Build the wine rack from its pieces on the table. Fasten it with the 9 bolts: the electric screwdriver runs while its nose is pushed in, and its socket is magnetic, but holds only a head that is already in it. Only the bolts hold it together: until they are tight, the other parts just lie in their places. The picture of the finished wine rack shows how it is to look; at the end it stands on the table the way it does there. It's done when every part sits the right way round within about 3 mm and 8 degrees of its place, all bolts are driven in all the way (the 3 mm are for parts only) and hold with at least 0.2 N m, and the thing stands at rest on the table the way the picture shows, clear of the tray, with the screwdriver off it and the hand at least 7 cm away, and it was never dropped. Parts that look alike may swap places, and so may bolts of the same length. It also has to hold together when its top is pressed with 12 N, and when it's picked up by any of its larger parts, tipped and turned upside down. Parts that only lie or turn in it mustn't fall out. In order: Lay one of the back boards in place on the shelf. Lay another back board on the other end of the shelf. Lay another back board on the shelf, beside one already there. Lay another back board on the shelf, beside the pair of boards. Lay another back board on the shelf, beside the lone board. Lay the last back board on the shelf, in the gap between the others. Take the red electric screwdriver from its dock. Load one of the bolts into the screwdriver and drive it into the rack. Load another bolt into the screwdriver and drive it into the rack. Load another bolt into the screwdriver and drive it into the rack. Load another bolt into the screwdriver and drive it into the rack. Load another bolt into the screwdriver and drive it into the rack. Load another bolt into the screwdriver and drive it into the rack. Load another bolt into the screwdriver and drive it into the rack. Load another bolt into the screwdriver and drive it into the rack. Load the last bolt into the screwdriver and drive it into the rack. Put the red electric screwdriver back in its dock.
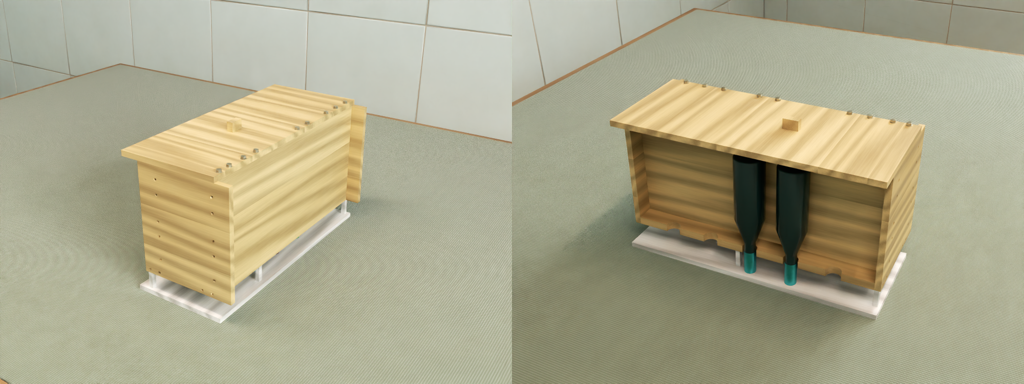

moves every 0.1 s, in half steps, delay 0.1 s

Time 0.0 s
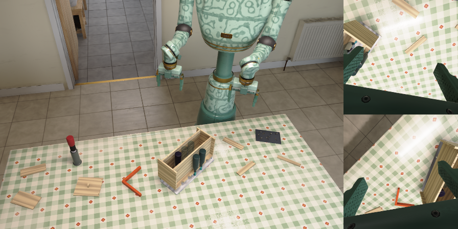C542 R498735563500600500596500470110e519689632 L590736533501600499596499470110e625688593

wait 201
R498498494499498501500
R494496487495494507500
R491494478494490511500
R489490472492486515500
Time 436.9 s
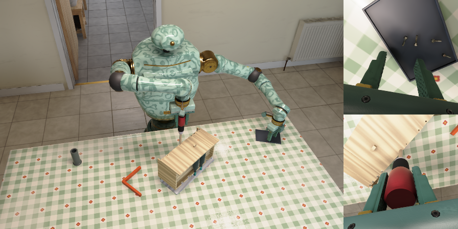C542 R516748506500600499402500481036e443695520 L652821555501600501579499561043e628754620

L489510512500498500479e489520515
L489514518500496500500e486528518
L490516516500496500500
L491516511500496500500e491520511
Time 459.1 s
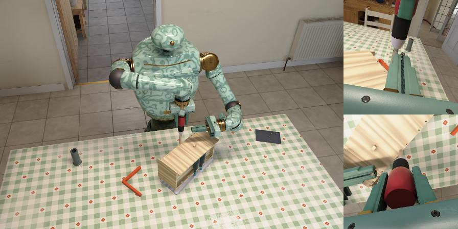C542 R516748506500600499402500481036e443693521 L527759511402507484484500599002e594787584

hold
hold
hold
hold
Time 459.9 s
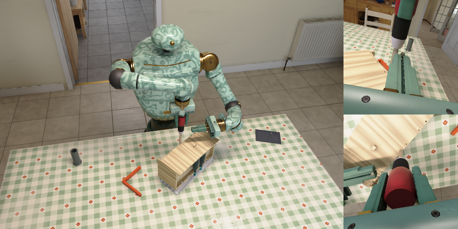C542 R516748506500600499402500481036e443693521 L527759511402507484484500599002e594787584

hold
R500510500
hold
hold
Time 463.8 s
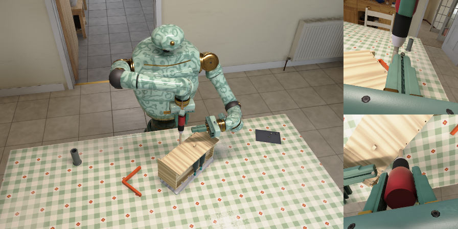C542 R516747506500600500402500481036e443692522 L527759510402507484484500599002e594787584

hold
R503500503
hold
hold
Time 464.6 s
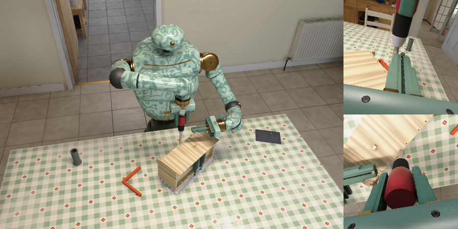C542 R516747506500600500402500481036e443692522 L527759510402507484484500599002e594787584

hold
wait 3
R500500500
R500500497
hold
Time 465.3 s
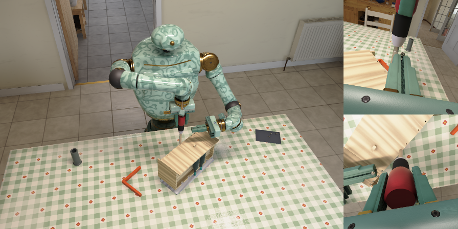C542 R516747506501600500402500481036e443692522 L527759510402507484484500599002e594787584

hold
R500498497
hold
R500500503
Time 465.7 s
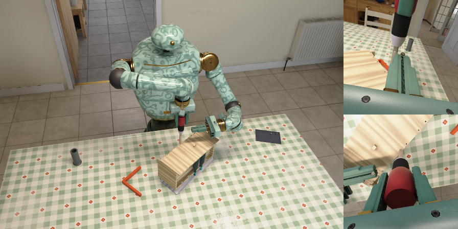C542 R516747505500600501402500481036e443693522 L527759510402507484484500599002e594787584

R500500506
hold
hold
hold
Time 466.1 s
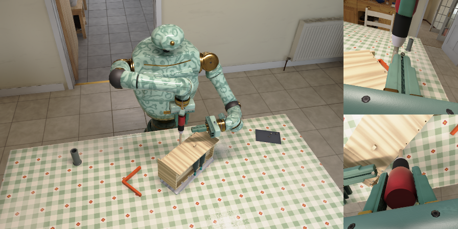C542 R516747506500600500402500481036e443692522 L527759510402507484484500599002e594787584

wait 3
R499504501
R499506501
hold
hold
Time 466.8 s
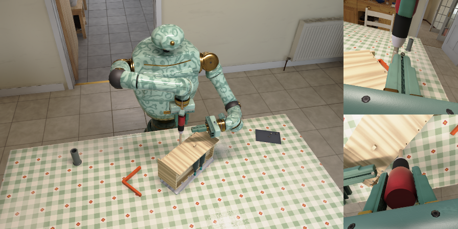C542 R516747506501600499402501481036e443692522 L527759510402507484484500599002e594787584

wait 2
R500506500
hold
R500506500
R500508500
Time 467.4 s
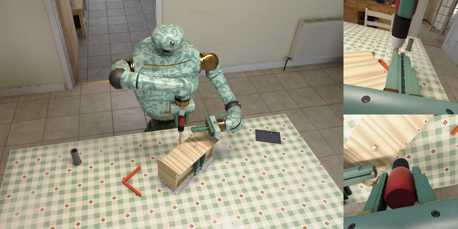C542 R516747506501600500402500481036e443693522 L527759511402507484484500599002e594787584

hold
hold
hold
R499508501
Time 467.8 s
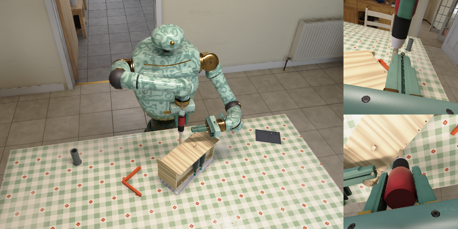C542 R516747506500600500402500481036e443693522 L527759511402507484484500599002e594787584

hold
hold
hold
R500508500
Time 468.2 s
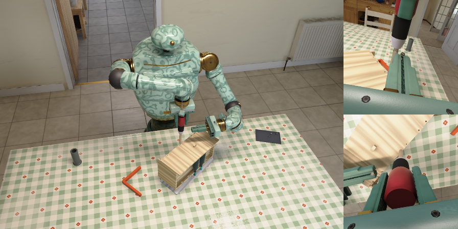C542 R516748506501600499402500481036e443693521 L527759511402507484484500599002e594787584

hold
hold
hold
hold
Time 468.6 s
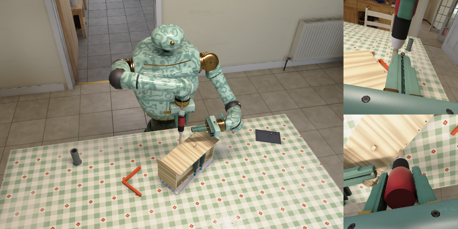C542 R516748506500600499402500481036e443693521 L527759511402507484484500599002e594787584

hold
hold
hold
hold
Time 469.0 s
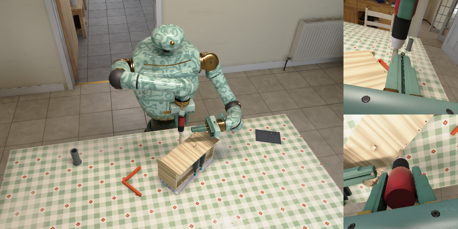C542 R516748506501600499402500481036e443693521 L527759511402507484484500599002e594787584

hold
hold
hold
hold
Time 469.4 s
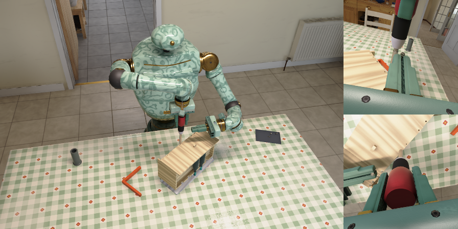C542 R516748506501600499402500481036e443693521 L527759511402507484484500599002e594787584

hold
hold
hold
hold
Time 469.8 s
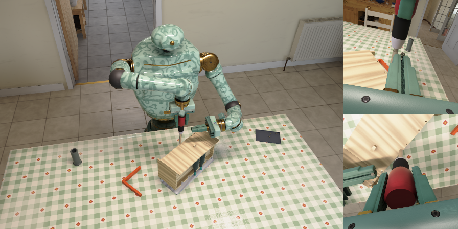C542 R516748506501600499402500481036e443693521 L527759511402507484484500599002e594787584

hold
hold
hold
hold
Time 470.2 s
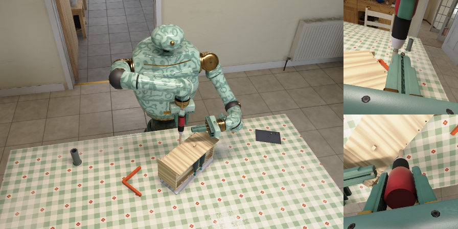C542 R516748506501600499402500481036e443693521 L527759511402507484484500599002e594787584

hold
hold
hold
hold
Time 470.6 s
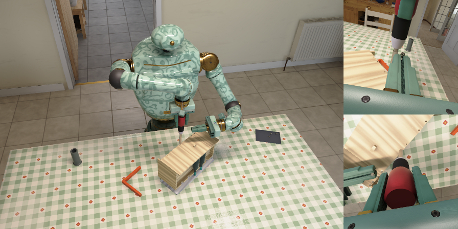C542 R516748506501600499402500481036e443693521 L527759511402507484484500599002e594787584

hold
hold
hold
hold
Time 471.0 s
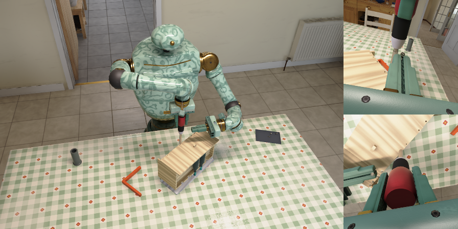C542 R516748506501600499402500481036e443693521 L527759511402507484484500599002e594787584

hold
hold
hold
hold
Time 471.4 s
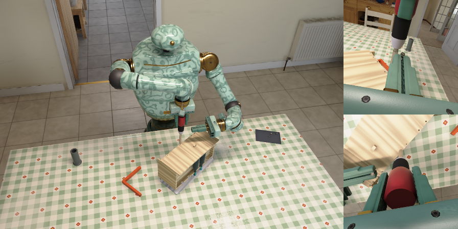C542 R516748506501600499402500481036e443693521 L527759511402507484484500599002e594787584

hold
hold
hold
hold
